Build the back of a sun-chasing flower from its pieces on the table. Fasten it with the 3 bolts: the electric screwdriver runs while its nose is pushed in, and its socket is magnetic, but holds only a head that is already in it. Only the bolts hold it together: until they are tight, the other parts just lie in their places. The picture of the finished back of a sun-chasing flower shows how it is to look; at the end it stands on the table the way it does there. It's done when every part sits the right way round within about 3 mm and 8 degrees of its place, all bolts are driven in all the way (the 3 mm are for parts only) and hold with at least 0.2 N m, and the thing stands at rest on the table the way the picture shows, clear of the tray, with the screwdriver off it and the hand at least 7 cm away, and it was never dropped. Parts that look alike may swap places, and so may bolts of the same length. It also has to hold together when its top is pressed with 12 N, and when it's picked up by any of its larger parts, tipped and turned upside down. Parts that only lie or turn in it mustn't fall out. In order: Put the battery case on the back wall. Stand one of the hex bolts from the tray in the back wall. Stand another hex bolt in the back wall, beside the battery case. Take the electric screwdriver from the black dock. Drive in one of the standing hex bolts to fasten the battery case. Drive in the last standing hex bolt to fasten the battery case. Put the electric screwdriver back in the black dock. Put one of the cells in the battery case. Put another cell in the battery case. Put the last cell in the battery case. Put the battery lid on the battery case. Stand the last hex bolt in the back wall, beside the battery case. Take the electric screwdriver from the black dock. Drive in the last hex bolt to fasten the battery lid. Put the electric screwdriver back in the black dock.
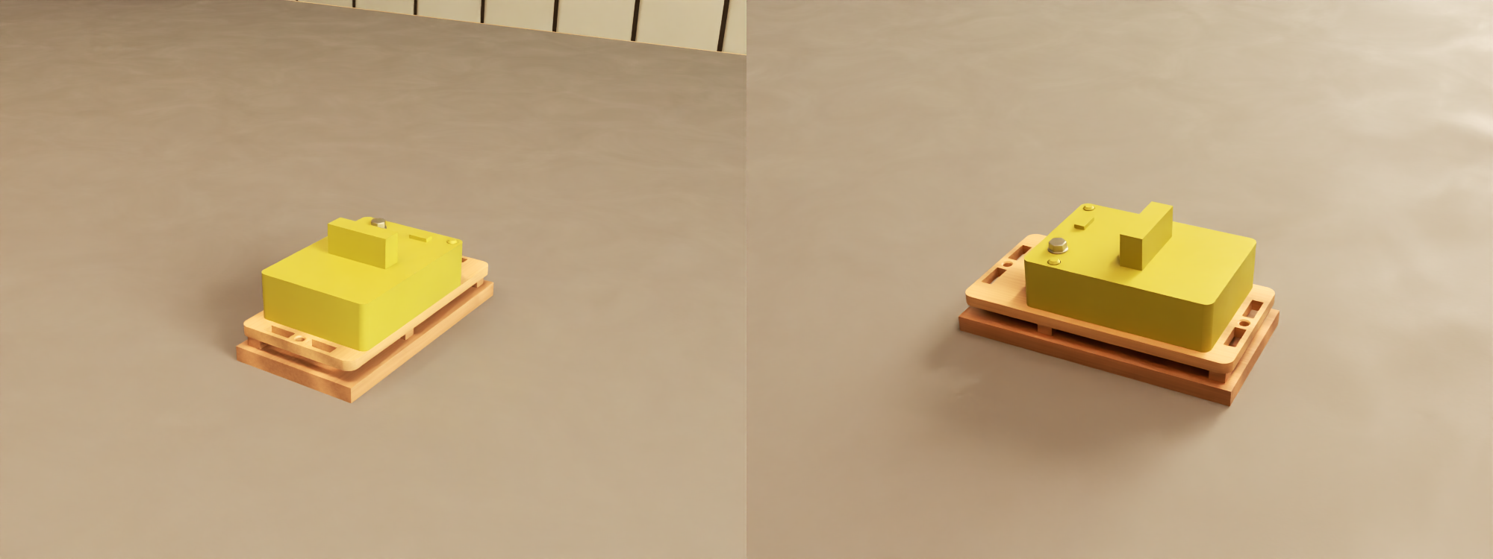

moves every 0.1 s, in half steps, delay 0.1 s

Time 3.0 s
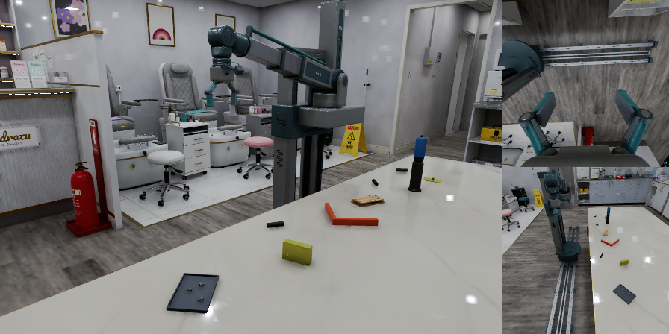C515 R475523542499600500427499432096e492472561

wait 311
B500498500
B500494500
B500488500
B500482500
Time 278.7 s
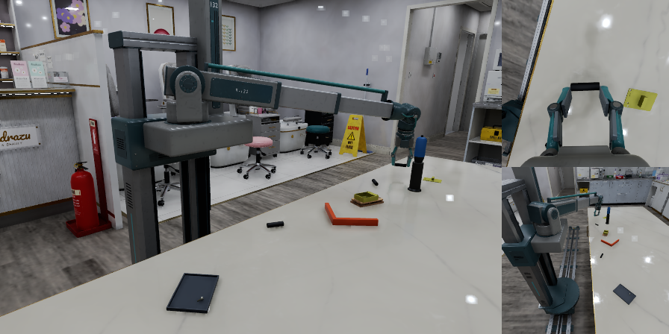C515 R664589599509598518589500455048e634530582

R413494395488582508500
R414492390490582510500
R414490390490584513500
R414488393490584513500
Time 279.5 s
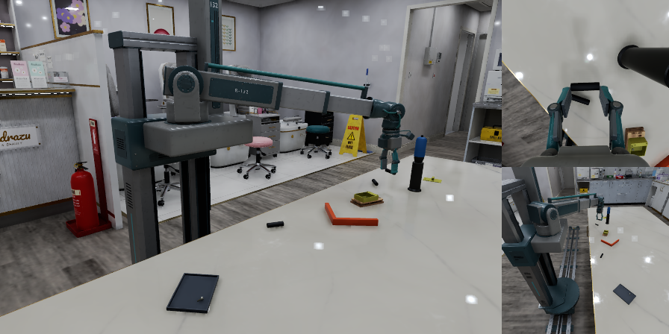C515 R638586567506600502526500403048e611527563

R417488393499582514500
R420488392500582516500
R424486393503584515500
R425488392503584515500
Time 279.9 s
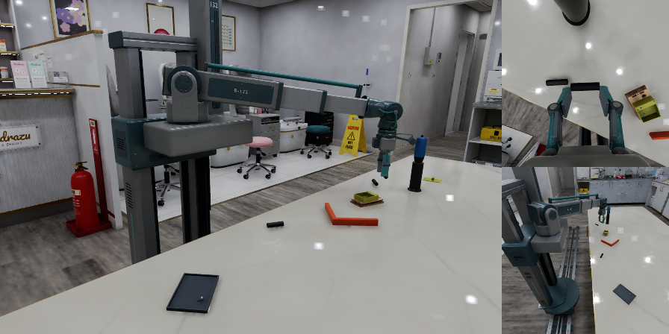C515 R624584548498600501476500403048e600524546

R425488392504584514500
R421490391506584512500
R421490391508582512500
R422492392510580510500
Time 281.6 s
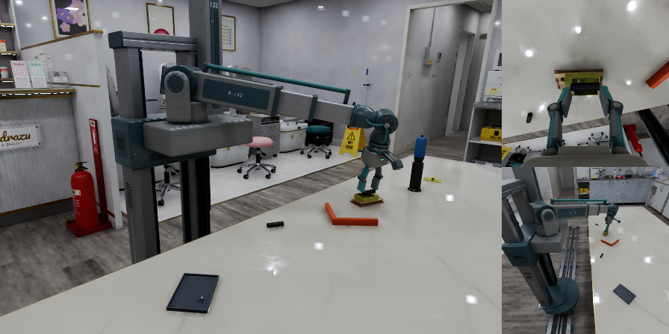C515 R599587514492598516409500458048e579527509

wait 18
R500500500502500497500
R500502500503502492500
R497504500504502488500
R497506500507500485500
R497508500506500487500
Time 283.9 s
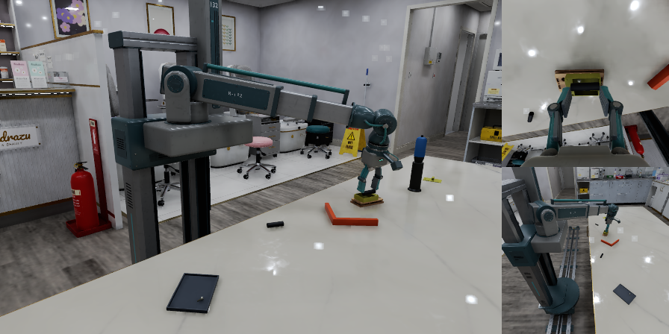C515 R599588514496598518409504459048e576528508

R498508499505500491500
R498508499
R497508498
hold
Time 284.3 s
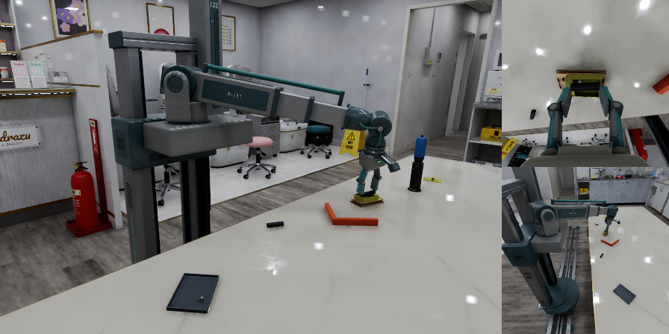C515 R599589514501598520409509459048e574529508

R497504498499500502500
R498502499498500503500
R500502500497500508500
R500502500495500509500
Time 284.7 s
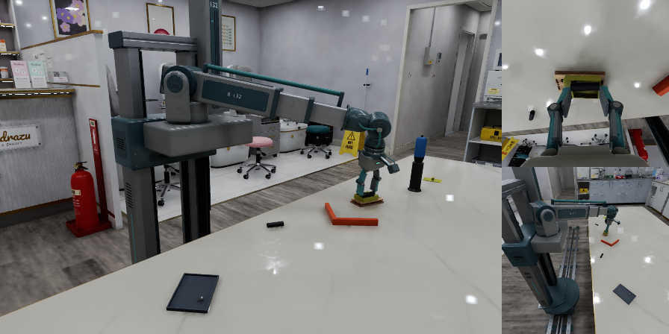C515 R598590513501598520409509459048e574529507

R502502501496500512500
R502504501496500512500
R502504501495500509500
R500506503
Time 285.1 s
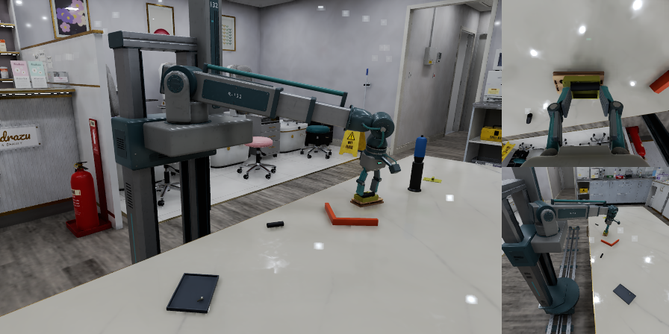C515 R599590513495598518409503459048e577529508

R499508502
R499508502
R500508500
hold
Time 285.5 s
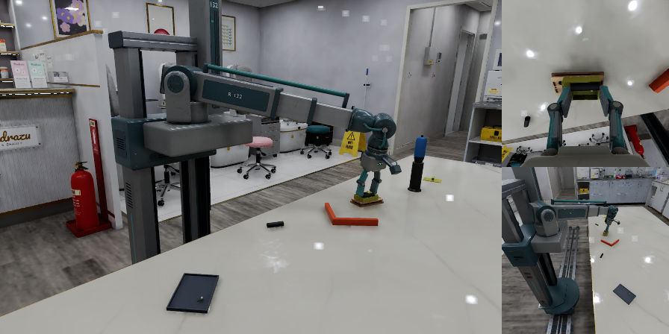C515 R599591514493598516409500459048e578531509

hold
hold
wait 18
R500500500500500500515
R500500500500500500507
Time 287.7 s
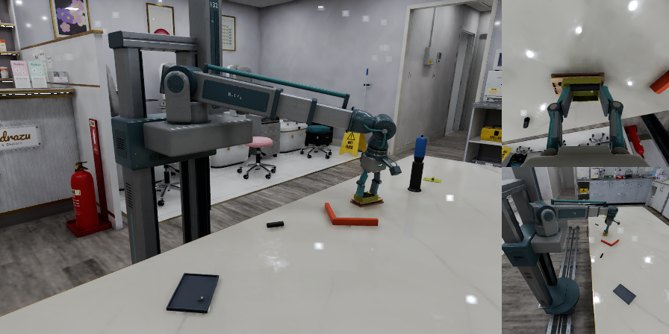C515 R599592514493598516409500459048e578531509

hold
hold
hold
hold
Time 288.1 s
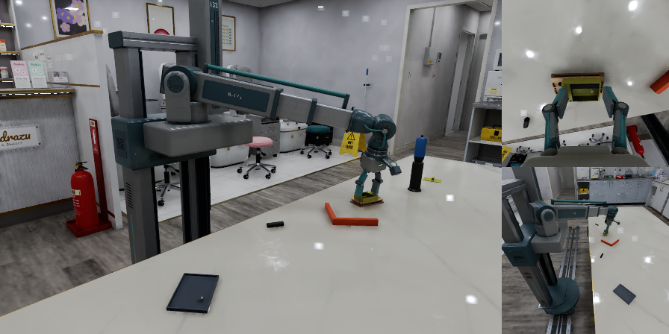C515 R599592514493598516409500459054e578531509

hold
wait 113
R500496500
R500490500
R499478502
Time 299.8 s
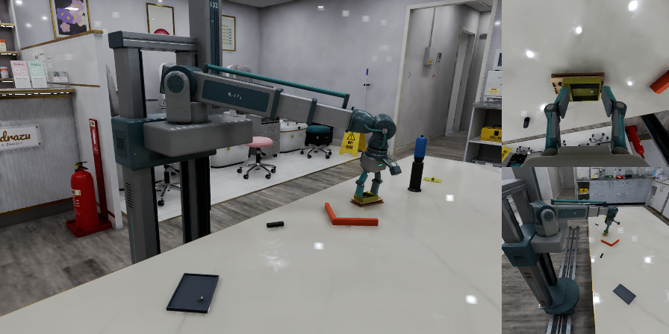C515 R599592514493598516409500459055e578531509

R496466505
R489456514
R476452527
R463456540
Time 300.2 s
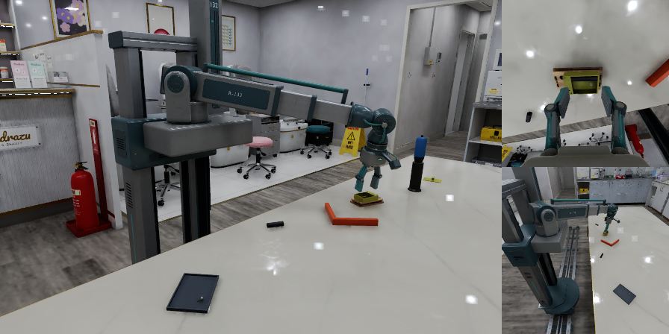C515 R598586515493598516409500459055e578527510

R453468549
R453482549
R459492542
R472498529
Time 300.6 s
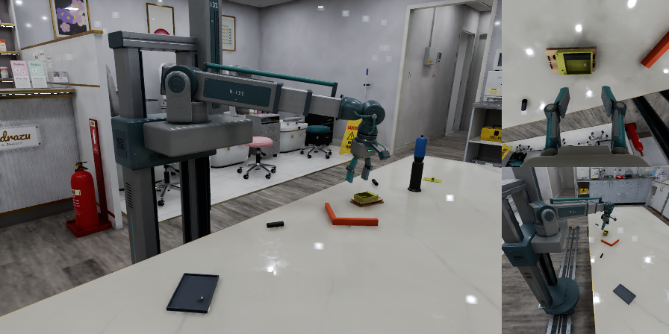C515 R591581522493598516409500459055e571522516

hold
hold
hold
hold
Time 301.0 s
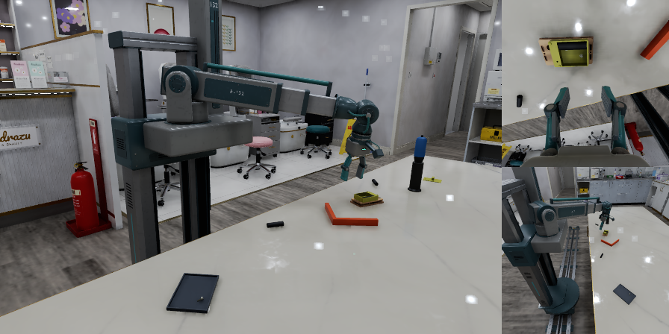C515 R588581525493598516409500459055e568522519

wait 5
B500501500
B500505500
B500512500
B500520500
R502500501 B500526500
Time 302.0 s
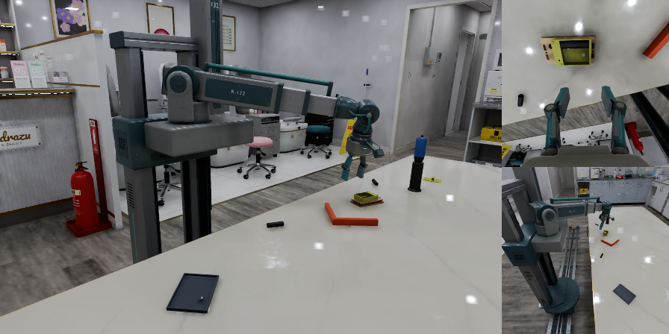C515 R590581526493598516409500459055e569522520

B500532500
B500538500
B500545500
B500550501
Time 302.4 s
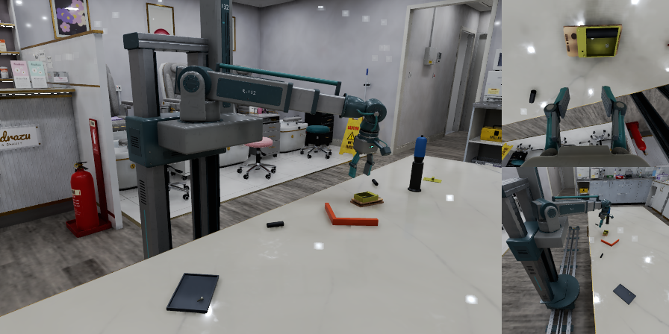C515 R600581535493598516409500459055e579522529

B499555501
B499559500
B500563500
B500566500
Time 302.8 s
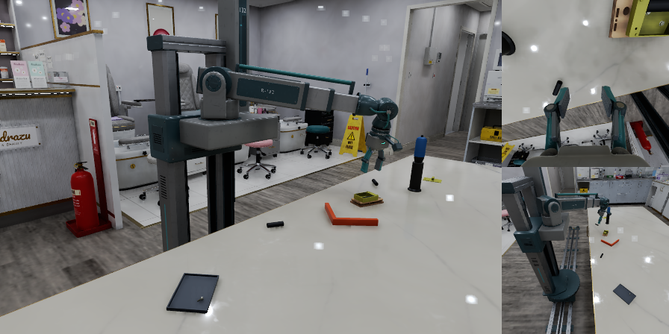C515 R616581551493598516409500459055e596522546

B500569500
B499571500
B499572501
B500573501
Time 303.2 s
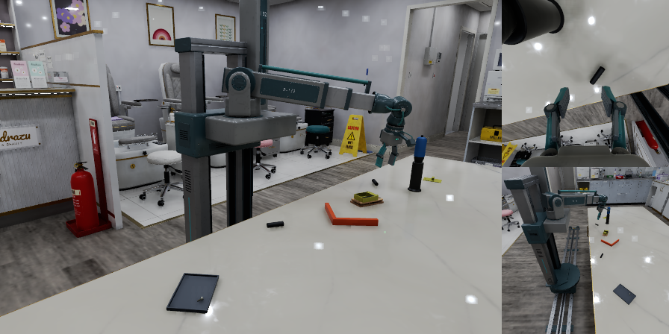C515 R638581572493598516409500459055e617522566

B500574500
B500574500
B499573501
B499571501
